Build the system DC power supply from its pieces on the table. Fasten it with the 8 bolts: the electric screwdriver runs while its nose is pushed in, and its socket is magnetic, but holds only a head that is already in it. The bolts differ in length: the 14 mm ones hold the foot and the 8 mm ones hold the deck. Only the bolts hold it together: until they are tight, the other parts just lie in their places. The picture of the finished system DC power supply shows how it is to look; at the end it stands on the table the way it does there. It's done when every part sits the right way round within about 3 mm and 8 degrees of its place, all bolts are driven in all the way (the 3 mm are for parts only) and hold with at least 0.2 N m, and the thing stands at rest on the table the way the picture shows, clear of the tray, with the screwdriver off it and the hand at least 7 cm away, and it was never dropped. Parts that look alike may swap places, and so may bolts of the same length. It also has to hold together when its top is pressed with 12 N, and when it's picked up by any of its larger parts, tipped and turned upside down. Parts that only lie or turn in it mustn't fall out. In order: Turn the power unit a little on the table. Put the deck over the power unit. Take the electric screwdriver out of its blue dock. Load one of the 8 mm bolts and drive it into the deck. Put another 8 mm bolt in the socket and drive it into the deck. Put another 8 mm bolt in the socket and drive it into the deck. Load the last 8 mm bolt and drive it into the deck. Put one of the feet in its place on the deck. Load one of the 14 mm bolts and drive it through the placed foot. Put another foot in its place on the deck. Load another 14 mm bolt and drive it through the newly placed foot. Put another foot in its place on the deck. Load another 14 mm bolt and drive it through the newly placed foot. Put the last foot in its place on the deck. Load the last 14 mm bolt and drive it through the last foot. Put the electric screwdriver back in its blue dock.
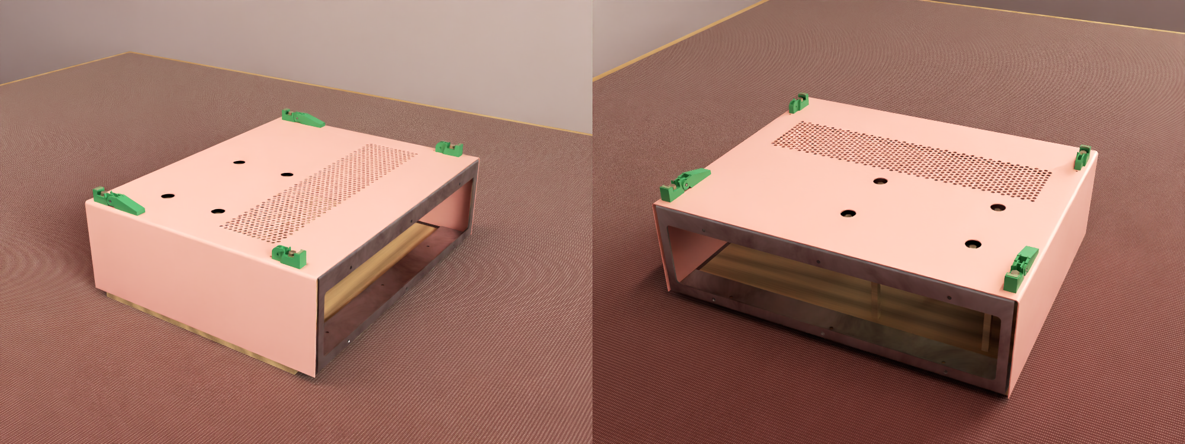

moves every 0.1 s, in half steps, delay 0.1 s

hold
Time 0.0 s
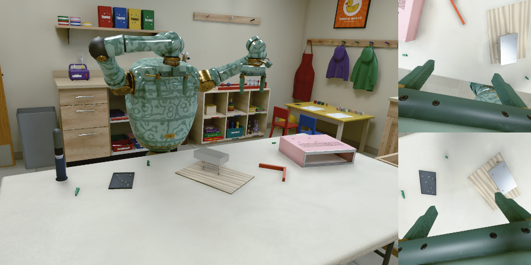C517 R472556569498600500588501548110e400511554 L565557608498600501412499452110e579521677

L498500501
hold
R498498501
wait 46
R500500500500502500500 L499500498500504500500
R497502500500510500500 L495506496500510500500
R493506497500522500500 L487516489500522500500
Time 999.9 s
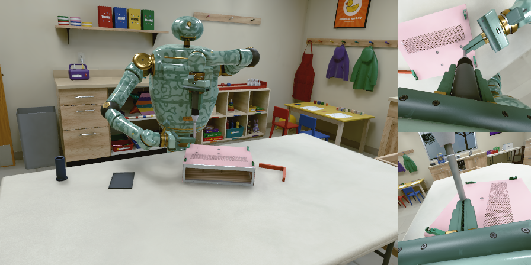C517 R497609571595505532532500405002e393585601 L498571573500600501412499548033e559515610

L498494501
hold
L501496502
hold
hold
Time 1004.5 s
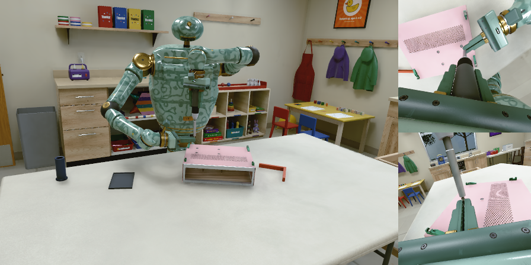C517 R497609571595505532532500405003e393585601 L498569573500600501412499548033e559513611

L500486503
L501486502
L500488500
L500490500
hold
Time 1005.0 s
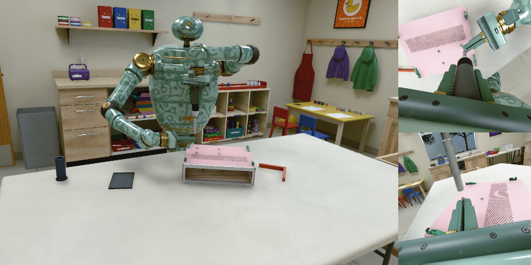C517 R497609571595505532532500405003e393585601 L498566573500600501412499548033e559512611

hold
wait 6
R500500503500500500505
hold
hold
R500498500
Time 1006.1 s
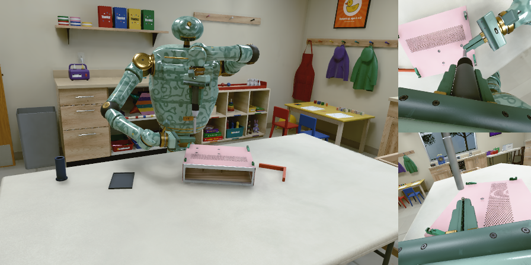C517 R497609571595505532532500405002e392585601 L498566573500600501412499548033e559512611

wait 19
R500498503500500497500 L500494503
R500496503 L500492503
R500494503501500494500 L500488503
R501494502501500494500 L500488503
R501496502503500493500 L500490503
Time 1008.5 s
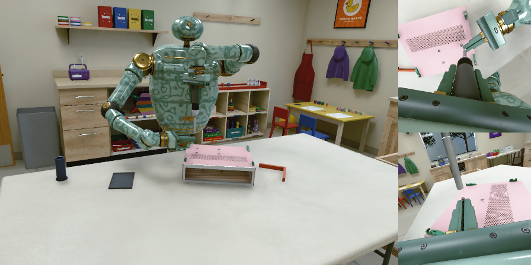C517 R497608571595502532532500405002e393586602 L498565573500600501412499548033e559511612

L500492500
R500498500500500497500 L500494500
hold
L500496503
hold
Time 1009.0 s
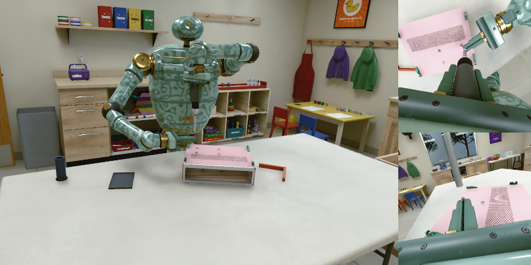C517 R497608571595499532532500405002e394587602 L498564573500600501412499548033e559510612

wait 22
L500498503
L500504503
L501512502
L498518501
L497518500
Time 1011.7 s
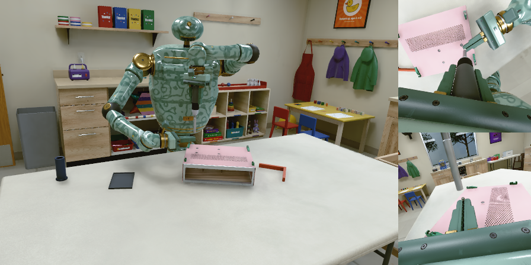C517 R497608571595499532532500405002e394587602 L498567573500600501412499548033e559512611

L498514501
L501510502
L501506502
L501502502
hold
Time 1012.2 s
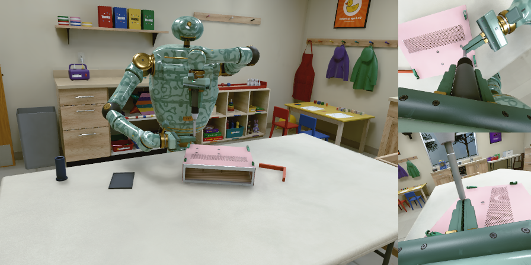C517 R497608571595499532532499405002e394587602 L498570573500600501412499548033e559514611

hold
L500498503
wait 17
L501500502
L501504502
L501506502
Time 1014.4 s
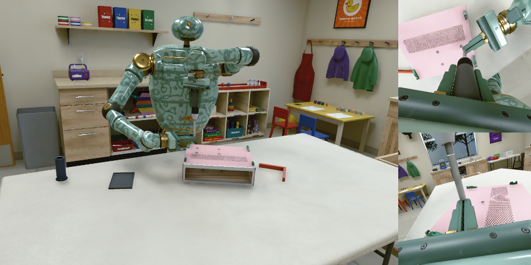C517 R497608571595499532532500405002e394587602 L498570573499600501412499548033e560514611

L500508503
L501508504
hold
L501502502
L500498500
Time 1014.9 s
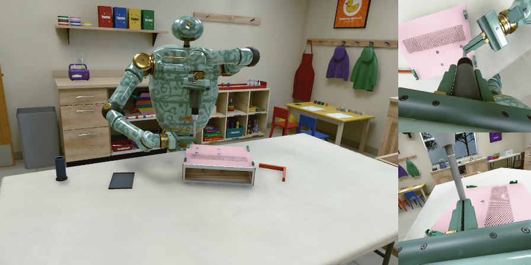C517 R497608571595500532532499405002e394586602 L498571573500600500412499548033e560514611

L500496503
L500494503
hold
L500498503
hold
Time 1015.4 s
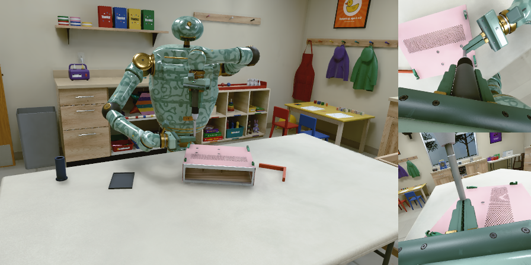C517 R497608571595499532532499405002e394587602 L498570573500600500412500548033e560514611

hold
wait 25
R500498500500500500514
R500498500500500500512
hold
R500500503
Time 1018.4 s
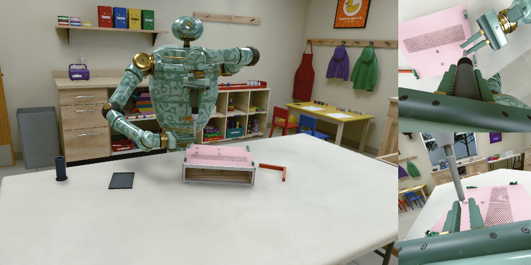C517 R497607571595499532532499405014e394586602 L498570573500600501412499548033e560514611

hold
R496500501
R492500499
R486500498
R480498497501500504500
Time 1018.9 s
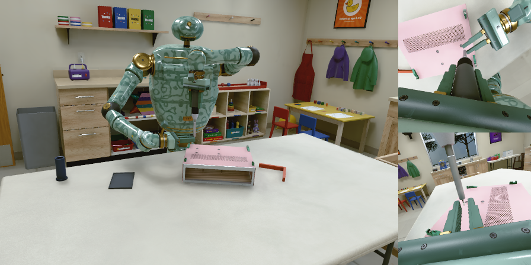C517 R495608571595499532532500405014e393586602 L498570573500600501412499548033e560514611

R469496495502500513500 L504494499
R456494495503502525500 L509492496
R445492496504502539500 L523494488
R439492497505504551500 L540496481
R434490498506506555500 L559500472
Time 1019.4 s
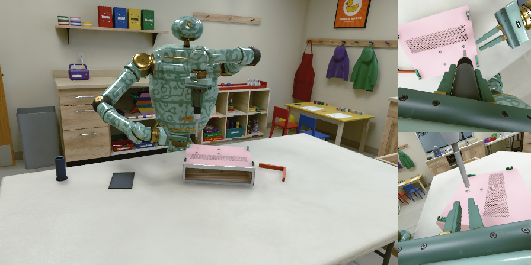C517 R483606569592524530528511405014e380574600 L502570571500600501412499548033e562514611

R429490497506510560500 L571502465
R428490496505512561500 L579508462
R426490494503514562500 L583512462
R424488494503516562500 L585512460
R420486492500518562500 L585508460
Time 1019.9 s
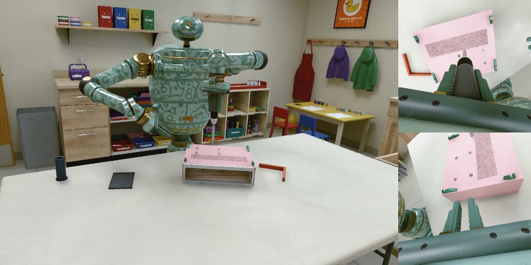C517 R464603568570568522506525403014e368553599 L523573560499600501412499548033e572520614

R420486492499520560500 L584506459
R420488492496522560500 L581508456
R421486490494522559500 L580510457
R420482492494524559500 L578512461
R426480494492522553500 L575512460
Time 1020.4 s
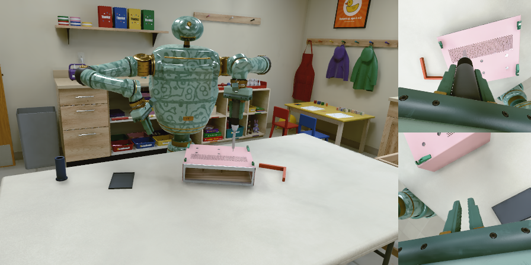C517 R443599566529595508474516405014e366542599 L545576549499600502412499548033e575525615

R435482495491520546500 L572512460
R453486497493514535500 L563512467
R472490498495510524500 L551510475
R487496499498504514500 L534508485
R496498501 L517506493
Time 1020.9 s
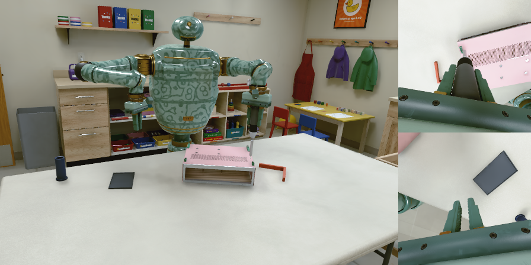C517 R432596565503600500460501409014e367538597 L561580541499600502412499548033e572529613

L505504496
R498498501
hold
hold
hold
hold
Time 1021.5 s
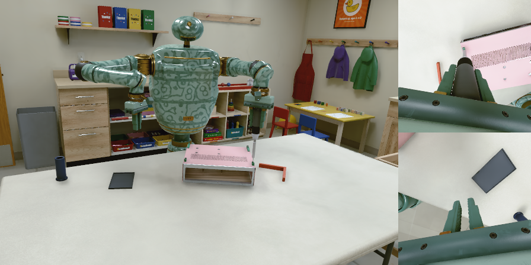C517 R432596564502600500460501408014e367538597 L561581540500600501412499548033e572530613

hold
hold
hold
hold
hold
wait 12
